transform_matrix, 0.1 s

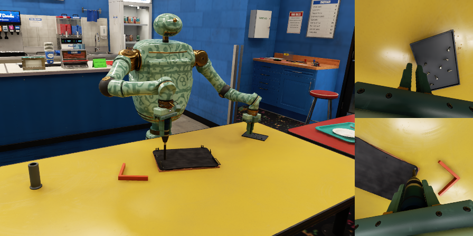R 524 -249 197, 2 0 -100, 35 -94 0, 36. L 388 434 40, -1 -3 -100, 7 100 -3, 10. Base. Camera 1610 -864 661, -81 50 -30, 52 85 3
right matrix: 0.938 0.347 0.016 0.524 0.347 -0.938 0.005 -0.249 0.017 0.001 -1.000 0.197; gripper: 0.036
left matrix: -0.997 0.070 -0.012 0.388 0.070 0.997 -0.032 0.434 0.009 -0.033 -0.999 0.040; gripper: 0.010
base: 0.000 0.000 0.000

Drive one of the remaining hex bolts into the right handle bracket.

right matrix: 0.938 0.347 0.015 0.524 0.347 -0.938 0.005 -0.249 0.016 0.001 -1.000 0.198; gripper: 0.000
left matrix: -0.992 0.127 0.003 0.396 0.127 0.992 -0.004 0.455 -0.003 -0.004 -1.000 0.035
